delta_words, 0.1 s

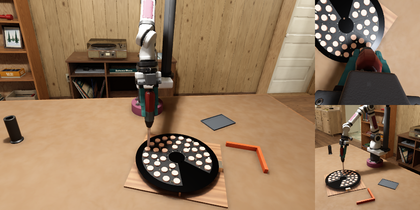R -12 336 599, 8 97 -24, -96 0 -30, 32. Camera 520, 2 46 89, 100 -4 0

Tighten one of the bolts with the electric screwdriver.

R right 0 close 12
